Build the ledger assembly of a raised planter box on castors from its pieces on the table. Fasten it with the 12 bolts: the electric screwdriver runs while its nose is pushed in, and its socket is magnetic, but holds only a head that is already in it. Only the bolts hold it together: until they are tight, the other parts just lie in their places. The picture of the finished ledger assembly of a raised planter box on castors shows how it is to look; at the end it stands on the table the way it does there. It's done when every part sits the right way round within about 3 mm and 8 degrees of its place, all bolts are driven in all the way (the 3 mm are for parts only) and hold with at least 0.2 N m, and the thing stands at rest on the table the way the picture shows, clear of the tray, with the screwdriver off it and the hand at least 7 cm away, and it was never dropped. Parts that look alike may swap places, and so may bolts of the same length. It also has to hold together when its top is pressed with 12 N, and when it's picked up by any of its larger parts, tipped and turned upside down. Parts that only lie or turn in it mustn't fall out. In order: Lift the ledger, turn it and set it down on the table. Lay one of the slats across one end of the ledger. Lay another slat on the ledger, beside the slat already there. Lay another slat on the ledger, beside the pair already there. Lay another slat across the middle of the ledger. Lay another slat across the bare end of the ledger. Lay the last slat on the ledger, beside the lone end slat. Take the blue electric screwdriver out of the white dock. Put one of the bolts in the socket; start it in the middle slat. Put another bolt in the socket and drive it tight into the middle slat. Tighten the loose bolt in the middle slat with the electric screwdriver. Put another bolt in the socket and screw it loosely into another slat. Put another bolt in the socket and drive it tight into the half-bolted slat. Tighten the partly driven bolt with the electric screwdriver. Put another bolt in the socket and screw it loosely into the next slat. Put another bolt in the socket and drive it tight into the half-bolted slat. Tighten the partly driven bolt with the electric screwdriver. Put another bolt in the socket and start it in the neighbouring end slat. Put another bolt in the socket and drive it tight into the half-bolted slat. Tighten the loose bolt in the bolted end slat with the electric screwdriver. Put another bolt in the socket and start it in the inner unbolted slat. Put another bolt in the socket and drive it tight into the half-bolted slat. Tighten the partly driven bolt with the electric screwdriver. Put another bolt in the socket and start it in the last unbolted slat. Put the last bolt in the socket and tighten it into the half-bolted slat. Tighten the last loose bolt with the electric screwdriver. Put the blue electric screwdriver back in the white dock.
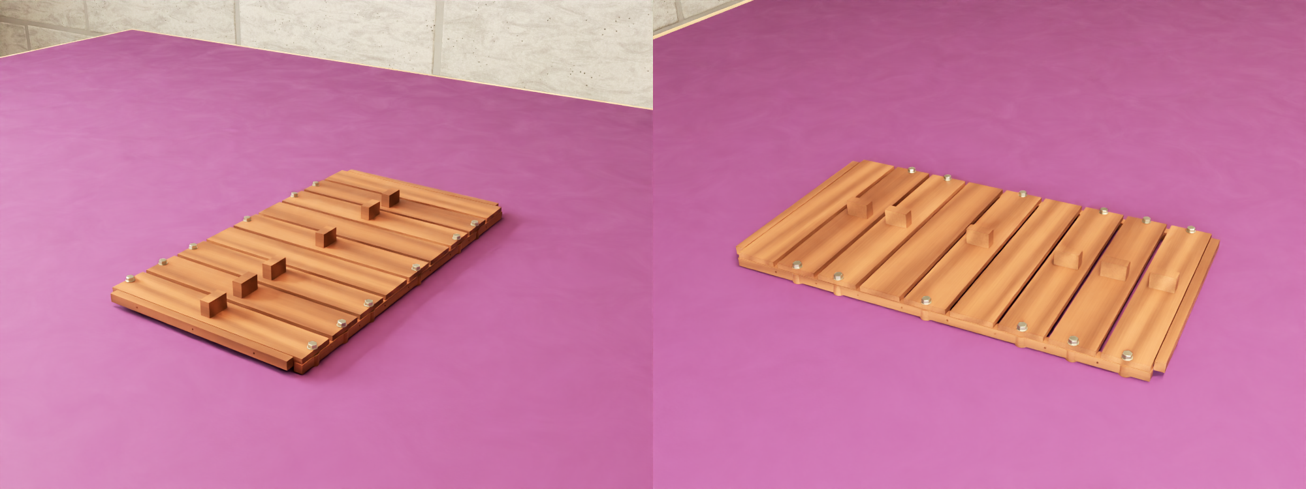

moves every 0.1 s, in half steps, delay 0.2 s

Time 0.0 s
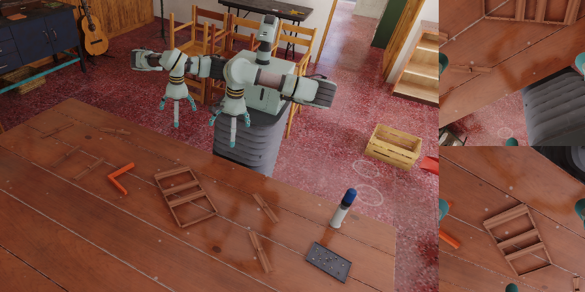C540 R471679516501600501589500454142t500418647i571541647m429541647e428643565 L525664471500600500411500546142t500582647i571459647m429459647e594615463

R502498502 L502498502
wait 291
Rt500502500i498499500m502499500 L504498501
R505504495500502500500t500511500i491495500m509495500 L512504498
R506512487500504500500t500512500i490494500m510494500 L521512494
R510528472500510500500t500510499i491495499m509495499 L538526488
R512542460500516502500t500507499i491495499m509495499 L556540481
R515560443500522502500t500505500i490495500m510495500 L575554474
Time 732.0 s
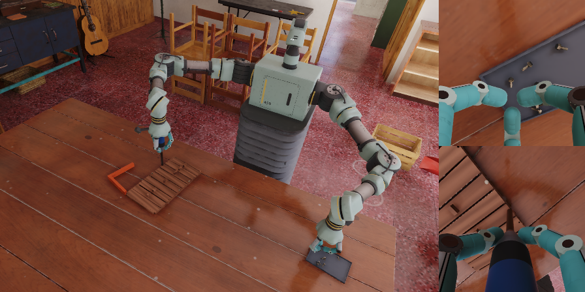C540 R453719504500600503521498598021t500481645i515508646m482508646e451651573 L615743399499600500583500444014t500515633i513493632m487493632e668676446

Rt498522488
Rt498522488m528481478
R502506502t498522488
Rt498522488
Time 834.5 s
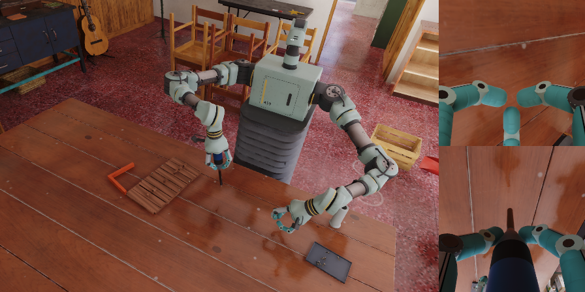C540 R516705466516599498574489567021t500481646i516508646m482508646e468648527 L577736422439577519421441486013t500515632i513493632m487492633e672684450

R435508561500450514500t498521489 L573504441542388445500
R435510561500450514500t498521489 L575502441536386447500
R440510556502452514500t498521489 L576502443528384449500
R448512551502458512500t498521489 L575502441522382452500
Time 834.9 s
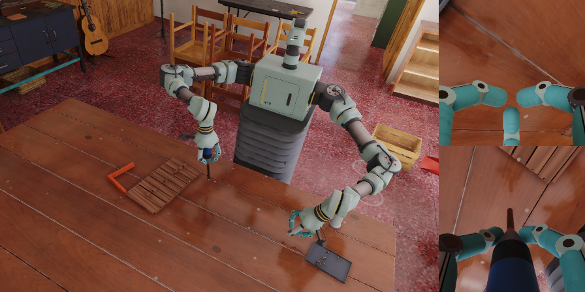C540 R504707476508600500551496586021t500481646i516508646m482507646e463646537 L591737411459590513436481425013t500515632i513493632m487492633e670678448

R460514541504466510500t498521489 L574506443517382453500
R471518531501476506500t498521489 L572508446509384458500
R483522519501486504500t498521489 L563510451502396463500
R493522509500494502500t498521489 L552514461499414470500
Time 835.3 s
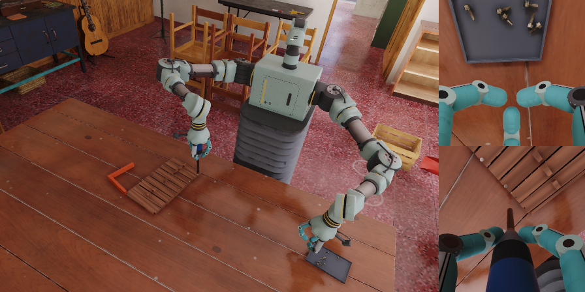C540 R494710485501600502528498596021t500481646i516508646m482507646e459644545 L604738400480598506499506400013t500515632i513493632m487492633e668674445

R501516504t498521489 L536516474497442480500
R502510502t498520489i477488485m529484479 L522516486498466488500
Rt498520489 L512512496497484494500
Rt498521489
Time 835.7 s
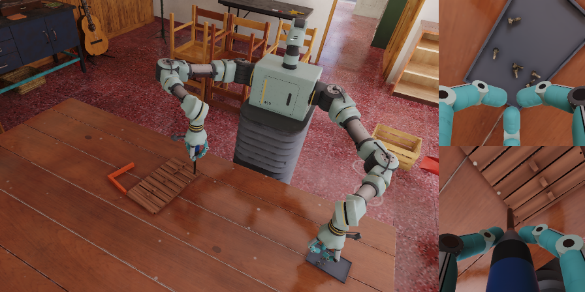C540 R492714487499600503521498598021t500481646i516508646m482507646e458646547 L614741392497600501552502414013t500515632i513493632m487492633e664673444

Rt498521489m530484478
Rt498520489
Rt498520489m529484479
Rt498520489
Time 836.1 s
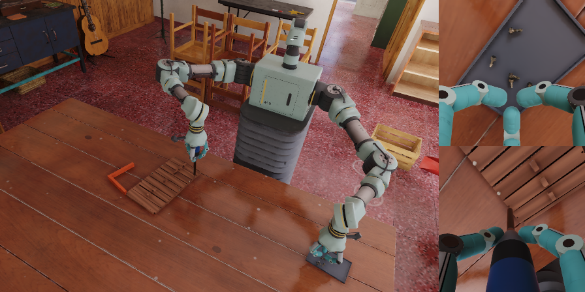C540 R492715487499600503522497598021t500481646i516508646m482508646e458646546 L616743392500600500558500418013t500515632i513493632m487492633e663674444

Rt498520489
Rt498520489m530484478
Rt498520489
Rt498520489
Rt498520489m529484479
Rt498520489
Rt498520489
Rt498520489m530484478
Rt498520489
Rt498520489
Rt498520489m529484479
Rt498520489
Rt498520489
